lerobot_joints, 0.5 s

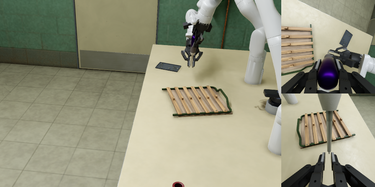R joints -43 44 -29 112 -32 49 134, 438 -270 117, -1 72 -69, 100 0 0, 15. L joints 48 31 -8 74 3 53 -70, 439 -177 282, 20 -31 -93, 22 -91 35, 36. Camera 543 1535 884, 9 -87 -48, -99 -12 3
{"right_j1.pos": -43.2, "right_j2.pos": 44.2, "right_j3.pos": -29.0, "right_j4.pos": 112.2, "right_j5.pos": -31.9, "right_j6.pos": 49.3, "right_j7.pos": 134.5, "right_grip.pos": 18, "left_j1.pos": 47.6, "left_j2.pos": 30.9, "left_j3.pos": -8.0, "left_j4.pos": 73.9, "left_j5.pos": 3.5, "left_j6.pos": 53.5, "left_j7.pos": -70.3, "left_grip.pos": 42}

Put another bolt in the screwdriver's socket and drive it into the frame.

{"right_j1.pos": -44.3, "right_j2.pos": 42.6, "right_j3.pos": -28.4, "right_j4.pos": 111.4, "right_j5.pos": -31.4, "right_j6.pos": 51.7, "right_j7.pos": 133.2, "right_grip.pos": 9, "left_j1.pos": 47.1, "left_j2.pos": 30.0, "left_j3.pos": -8.2, "left_j4.pos": 72.8, "left_j5.pos": 3.1, "left_j6.pos": 55.9, "left_j7.pos": -69.7, "left_grip.pos": 0}
